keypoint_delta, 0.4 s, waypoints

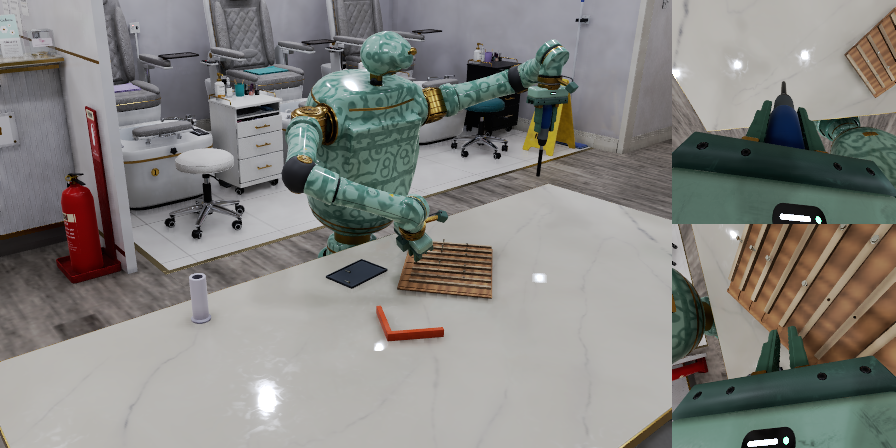R 213 763 1659, 14 81 56, 55 40 -73, 13. L 619 483 1950, 0 100 0, -95 0 -30, 34. Base. Camera 816, 0 38 93, 100 0 0

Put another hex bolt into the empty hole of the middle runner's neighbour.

R444493495459500499408507493 L499500502534500507469499486 B500500500
